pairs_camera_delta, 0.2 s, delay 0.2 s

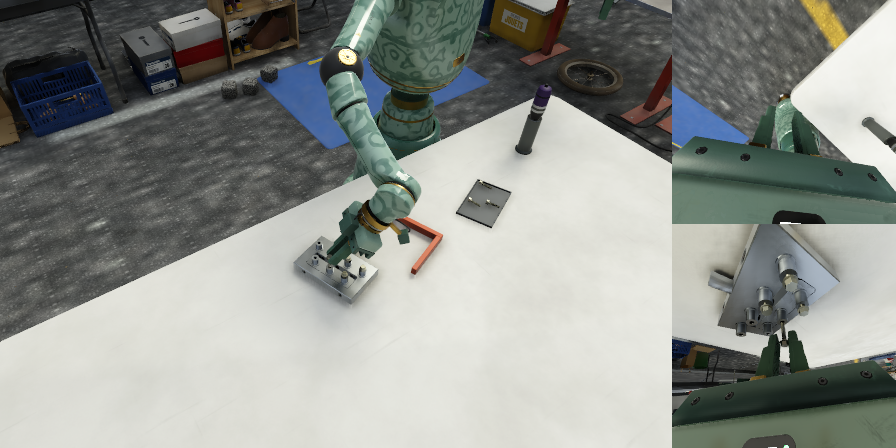R -4 69 1066, -60 60 53, 18 74 -65, 13. L 784 -618 1437, 0 67 74, -41 68 -61, 24. Base. Camera 911, 0 -67 -74

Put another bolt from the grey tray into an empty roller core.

R: position x=+0 y=+4 z=+5 grip=-13 | L: position x=+0 y=+0 z=+0
